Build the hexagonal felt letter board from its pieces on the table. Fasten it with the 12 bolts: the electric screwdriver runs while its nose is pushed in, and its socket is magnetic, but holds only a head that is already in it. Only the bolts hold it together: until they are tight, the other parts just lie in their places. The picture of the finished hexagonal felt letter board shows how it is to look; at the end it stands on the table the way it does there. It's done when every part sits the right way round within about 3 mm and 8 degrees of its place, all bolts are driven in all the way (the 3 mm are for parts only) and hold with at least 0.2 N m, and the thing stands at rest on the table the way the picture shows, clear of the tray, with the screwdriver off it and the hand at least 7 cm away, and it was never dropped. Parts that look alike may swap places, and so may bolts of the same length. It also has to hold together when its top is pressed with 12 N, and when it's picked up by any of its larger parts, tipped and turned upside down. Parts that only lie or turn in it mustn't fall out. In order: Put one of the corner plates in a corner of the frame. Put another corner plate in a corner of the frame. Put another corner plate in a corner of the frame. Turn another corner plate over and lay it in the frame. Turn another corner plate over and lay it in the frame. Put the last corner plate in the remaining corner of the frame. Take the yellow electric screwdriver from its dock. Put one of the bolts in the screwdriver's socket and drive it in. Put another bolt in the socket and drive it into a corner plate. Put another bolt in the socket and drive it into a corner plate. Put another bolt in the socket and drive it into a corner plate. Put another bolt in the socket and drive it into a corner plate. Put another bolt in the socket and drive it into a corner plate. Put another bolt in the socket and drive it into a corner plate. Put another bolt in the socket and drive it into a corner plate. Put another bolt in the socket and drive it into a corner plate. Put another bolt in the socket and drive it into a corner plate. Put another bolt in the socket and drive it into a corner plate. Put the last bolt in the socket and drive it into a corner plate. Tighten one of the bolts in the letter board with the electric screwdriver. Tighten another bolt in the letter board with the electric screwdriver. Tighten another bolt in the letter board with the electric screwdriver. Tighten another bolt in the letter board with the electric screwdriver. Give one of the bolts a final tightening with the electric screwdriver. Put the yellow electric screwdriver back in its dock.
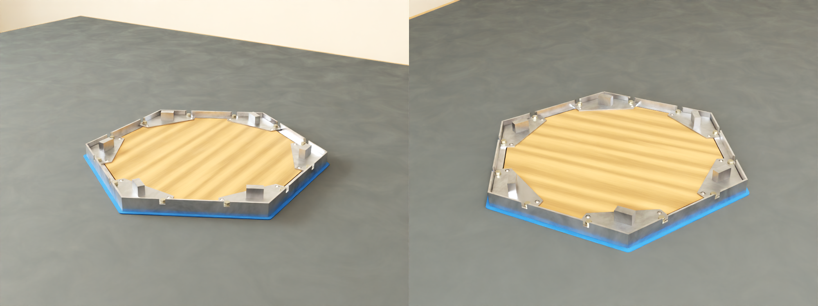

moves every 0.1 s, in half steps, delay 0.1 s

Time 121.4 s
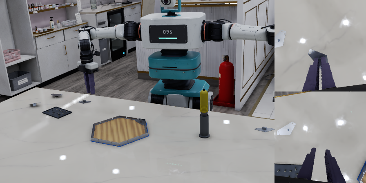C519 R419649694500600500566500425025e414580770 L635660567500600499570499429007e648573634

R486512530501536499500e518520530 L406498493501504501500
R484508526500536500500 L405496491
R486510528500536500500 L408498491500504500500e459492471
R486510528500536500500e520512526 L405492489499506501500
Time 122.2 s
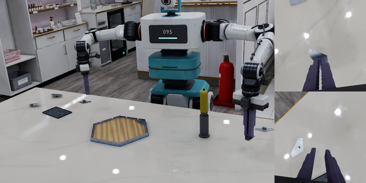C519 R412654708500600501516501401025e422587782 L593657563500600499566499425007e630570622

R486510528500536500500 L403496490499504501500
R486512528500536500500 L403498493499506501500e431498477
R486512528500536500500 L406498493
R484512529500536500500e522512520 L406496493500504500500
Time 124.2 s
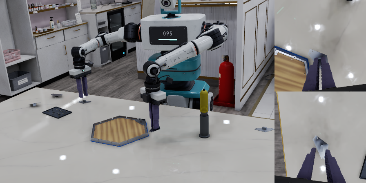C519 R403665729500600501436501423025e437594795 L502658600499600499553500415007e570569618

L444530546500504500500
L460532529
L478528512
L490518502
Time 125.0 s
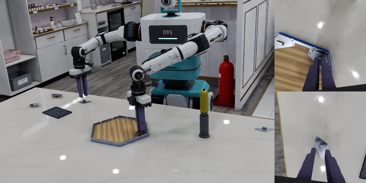C519 R403665729500600500436501423025e437593795 L489666610499600499552500414007e558576623

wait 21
L501506499
L503510497
L503512497
L503510497
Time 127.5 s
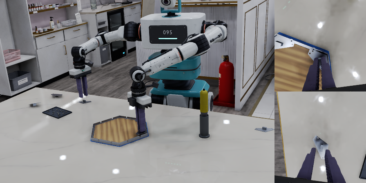C519 R403665729500600500436501423025e437593795 L489667610499600499552500414007e558576623

L504506498
L504502498
L504502498499498499500
L501504499
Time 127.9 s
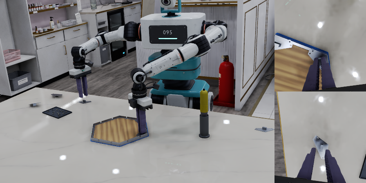C519 R403665729500600500436501423025e437593795 L489668610499600499552500414007e558577623

L501506499
L501508499
hold
hold
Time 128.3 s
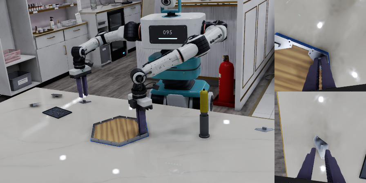C519 R403665729500600500436501423025e437593795 L489669610499600499552499415007e558578623

hold
hold
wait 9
L503502497500500500515
L503502497500500500507
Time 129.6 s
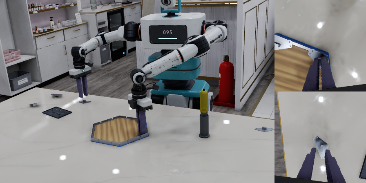C519 R403665729500600500436501423025e437593795 L489669610499600499552500415007e558578623

hold
hold
hold
hold
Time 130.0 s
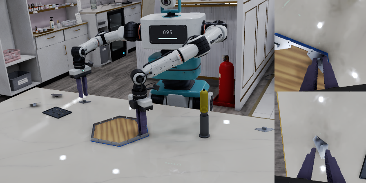C519 R403665729500600501436501423025e437593795 L490670609499600499552500415014e558578623

L499500501
hold
hold
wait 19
R501504499501500499494
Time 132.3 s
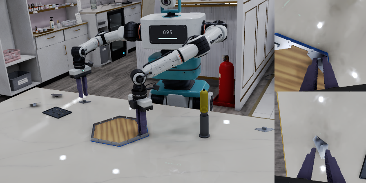C519 R403665729500600500436501423025e437593795 L490670609499600499552500415014e558578623

R503512497
R503522494500498500500
R501532493
R500532494500498500500e494504492
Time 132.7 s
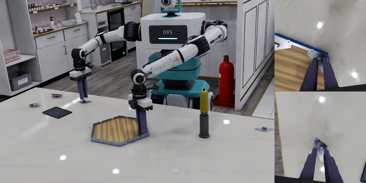C519 R404668728501600501437501422019e435593795 L490670609499600499552499415014e558578623

R497524497
R499512499
R500504500
hold
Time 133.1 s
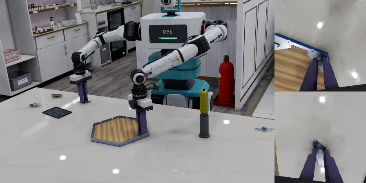C519 R404673728501600501437501422019e434593793 L490670609499600499552500415014e558578623

R500500500500500500480
hold
hold
hold
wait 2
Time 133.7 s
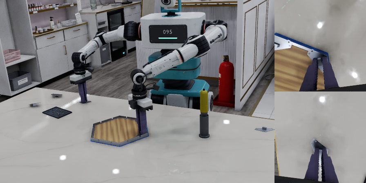C519 R404673728501600501437502422007e434593793 L490670609499600499552500415014e558578623

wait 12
R500496500 L500496500
R500488500 L500488500
R501472499500502500500 L504474496
R502452491500506500500e497500497 L516458485
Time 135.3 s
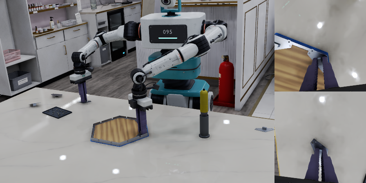C519 R404672728501600501437501422006e435593793 L490668609499600499552499415014e558577623

R507446471500510500500 L534456469500500500512
R516456441501512501500 L553466454
R522474417501514501500e439484442 L567476445500500500500e558478478
R523492407500516500500 L577480440
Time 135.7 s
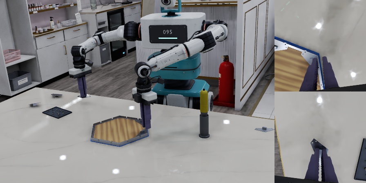C519 R405662721500600501432501426006e430592790 L497660603499600499552499415015e566572619

R523498404499518499500e430450420 L577482440
R523500404499518499500 L574484440
R524498406499518499500 L574484440e549490491
R524496406497520500500 L571484440
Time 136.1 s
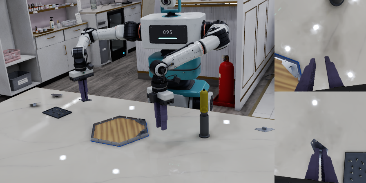C519 R411661700500600502423502436006e415582772 L513656590499600499552499415026e579570615

R526498407497520500500 L571484440
R526498407499520499500 L574486440
R526498407499520499500 L575486439e535498497
R527500405497520500500e493478398 L577486440
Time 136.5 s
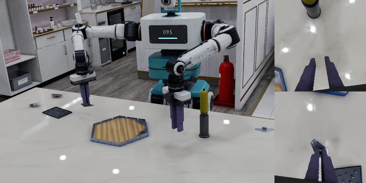C519 R416660680501600502414502448006e407573749 L529652577499600499552500415026e589569614

R527500405497520500500 L577486443
R526500407499520501500 L581486447
R524498406499520501500 L583486460
R527500405499520499500 L590488485e564488507
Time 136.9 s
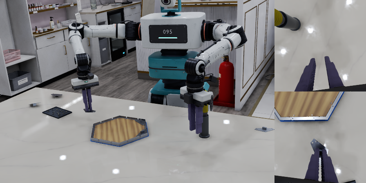C519 R422660659501600501407501462006e407568726 L546649564499600499552500415026e596569614

R527498405497520500500e527492408 L592492506
R526496407499518501500 L593494520
R526496407499518501500 L592494527
R527500408499518501500 L592496533
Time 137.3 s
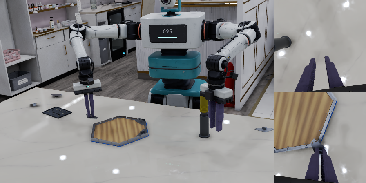C519 R428660638501600501403501477006e412567705 L566647563499600498552499415026e613565616

R526498407497516500500 L589494533
R523500407497516500500 L589494533
R519508414499514501500 L591496534
R517524429499512501500 L591494534
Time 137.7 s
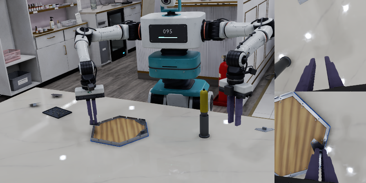C519 R434660618502600501401502490006e423570686 L586646571499600498552499415026e633565624

R512532451499508501500 L592494533
R506528473 L591492531
R500518489 L588492529
R497510497 L578494528
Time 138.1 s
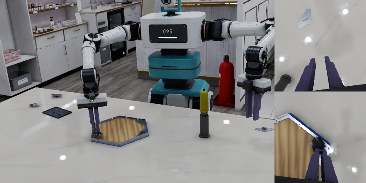C519 R437665606501600501400501496006e434577676 L606645577499600498552499415026e648567635

L560498523
L539498514
L521498506
hold
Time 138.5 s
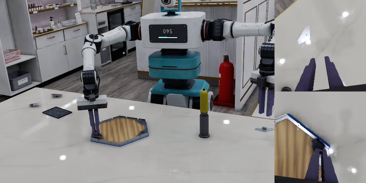C519 R437666606501600501400501496006e434578675 L620644582499600498552499415026e656569643

L501500501
hold
hold
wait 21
R501506499
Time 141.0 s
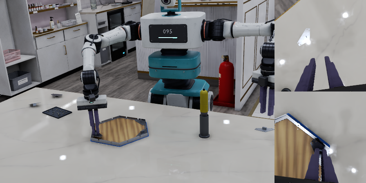C519 R437666606501600501400501496006e434577676 L621644583499600499552499415026e657570644

R500512497
R499514499
R497512500497500500500
hold
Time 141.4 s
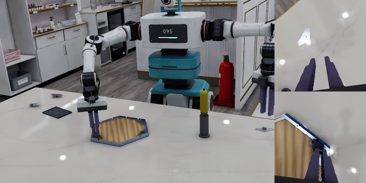C519 R437669606501600501400501496006e435579675 L621644583499600499552499415026e657570644

R497502500500500500500
R497504497
R500506497
R500506500
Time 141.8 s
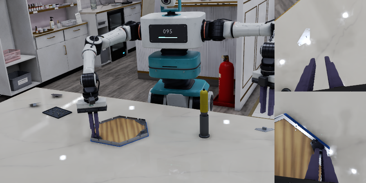C519 R437670606501600500400501496006e435580675 L621644583499600499552499415026e657570644

R500504500
R500504500
hold
hold
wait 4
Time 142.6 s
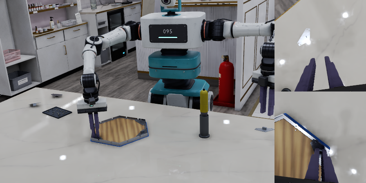C519 R437670606501600500400501496006e435580675 L621644583499600499552499415026e657570644

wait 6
R500502500500500500514
R500502500500500500507
hold
hold
hold
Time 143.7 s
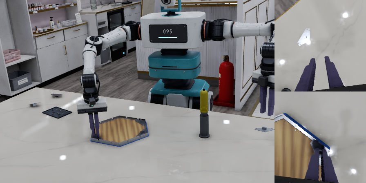C519 R437671606501600500400501496010e435580675 L621644583499600499552499415026e657570644

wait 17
R500498500
R500494500
R499488499
R500476500
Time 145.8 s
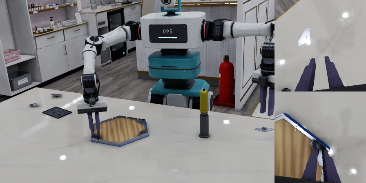C519 R437670606501600500400501496013e435580675 L621644583499600499552499415026e657570644

R500464500
R500458500
R497458500
R499468501
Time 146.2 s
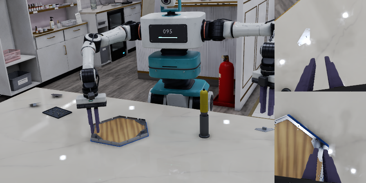C519 R436663605501600500400501496013e434576676 L621644583499600499552499415026e657570644

R500480500
R501492499
hold
R500500500
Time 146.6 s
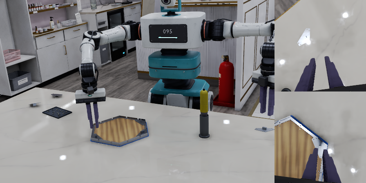C519 R436658605501600500400501496013e433573677 L621644583499600499552499415026e657570644

hold
hold
R501500499 L501500501 B496500504
R510500493500498500500 L512500505500498500500 B485500512
R523498483500496500500 L528498514500494500500 B472499523
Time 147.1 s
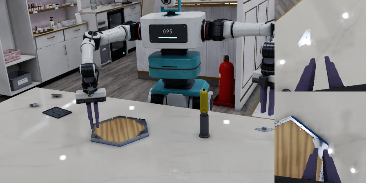C519 R438659605501600500400501495013e433573676 L622644584500600499553499415026e657570645

R537496477499492501500 L541498527499492501500 B460499533
R541496473499490501500 L544500529499492501500 B450498541
R540498474499492501500 L541500527500492500500 B443498547
R533498482500494500500 L532498524500494500500 B439497551
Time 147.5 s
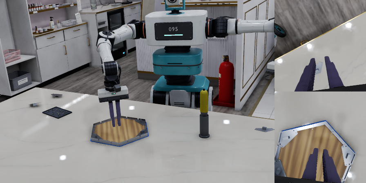C519 R465658607501600501402501478013e451575677 L651644617499600499566499425026e673572677

R525500488500496500500 L522498517500496500500 B438497552
R512500492 L510500509 B440497550
R499500499 L500500500 B445498545
R486502503 L490500491501502499500 B453498539
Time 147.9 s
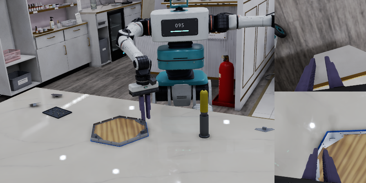C519 R497658621501600501408501461013e474576687 L678644664499600498579499438026e689574729

R473502505500504500500 L481500480501504499500 B464499531
R464502507500508500500 L473500470500506500500 B476499521
R455504510500508500500 L469502463500508500500 B488500510
R450504513500508500500 L464502459501510499500 B497500500
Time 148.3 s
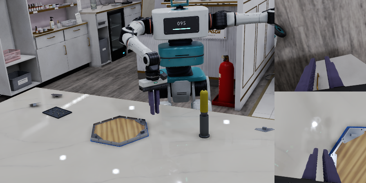C519 R505658633500600500410500457013e478575697 L683644684500600498582499442026e692572755

R450502516501510499500e451484515 L464500456501510499500 B501500490
R451500518501510499500 L464500459500508500500 B501500480
R451500520500508500500 L463500463500508500500 B500500471
R456502522500508500500 L466500466500508500500 B500500462
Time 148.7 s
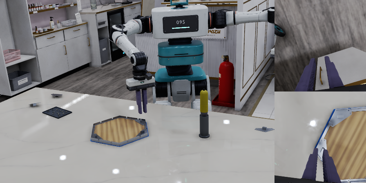C519 R488658639500600500406501467013e465572704 L671644671500600499575499434026e688568742

R460500520501508499500 L466498466499508501500 B500500454
R461500521501508499500 L466500472499508501500 B499500447
R466498523500508500500 L466500477500508500500 B499500440
R468498523500506500500 L469498480499506499500e478488474 B500500434
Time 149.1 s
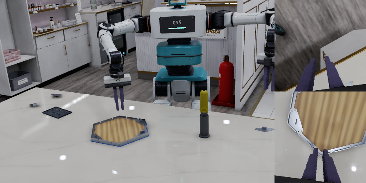C519 R459658656501600500401501488013e447571722 L645644649499600499559500420026e677567717

R473500521500506500500e481494521 L471498481499506499500 B500500429
R480502519 L474498484e482496484 B500500425
R485496516500504500500e489492512 L477498492500504500500 B500500422
R489500515 L483500495 B500500421
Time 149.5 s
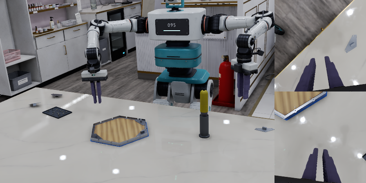C519 R429658686501600499401501513013e432569752 L606643631499600499537500407026e654566689

R491504513501502499500 L487504496500502500500 B500500420
R496498507500502500500 L491500498499502501500 B500500420
B500500421
R501500499 L504498501 B500500424
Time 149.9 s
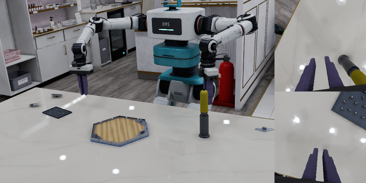C519 R408658722501600499408501539013e427570786 L565644623499600499511500401026e625565667

R504500490 L510500501 B500500428
R506500484501498499500 L515500498500498500500 B500500432
R506500481500496500500 L521500498500496500500 B500500438
R505500477501494501500 L525500496500494500500 B500500444
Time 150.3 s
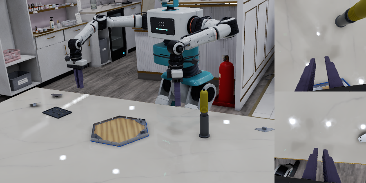C519 R398658754501600499418501557013e431570813 L532644625499600500490499400026e599565655

R506500470501494501500 L529500494500494500500 B500500451
R507500466500494500500 L534500493500494500500 B500500459
R507500463500494500500 L538500491500494500500 B500500468
R505500459500492500500 L542500490500492500500 B500500477
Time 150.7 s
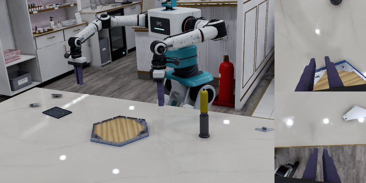C519 R396658770501600499424501565013e437571826 L516644628499600500481499402026e584566650

R505500456500492500500 L545502490500492500500 B500500486
R507500454500492500500 L546502488500492500500 B501500496
R506498452500492500500 L546500488500492500500 B508500506
R508500450500492500500 L548500489500492500500 B520500515
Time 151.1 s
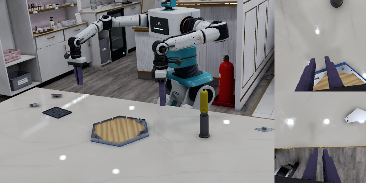C519 R396658765501600499422501562013e439572823 L520644627499600499484499401026e586568649

R505504450501492501500 L548502489500492500500 B534501525
R505504453501492501500 L545502490500492500500 B546501533
R508500456500492500500 L542502493501492499500 B554502539
R508500464500492500500 L537502498501492499500 B559502543
